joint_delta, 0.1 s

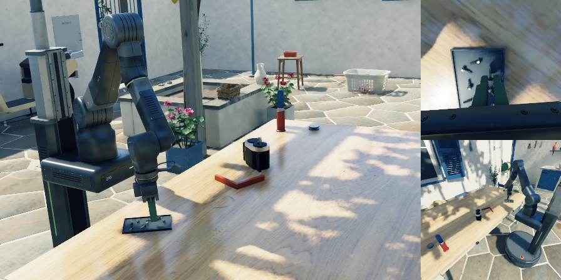R joints 21 52 90 5 37 -67, 502 -231 798, 5 4 -100, 66 -75 0, 8. Torso joints 455. Base. Camera 1391 -1274 1441, -52 80 -29, 85 53 -5

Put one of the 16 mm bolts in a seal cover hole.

R462466527450503549492 B500500500
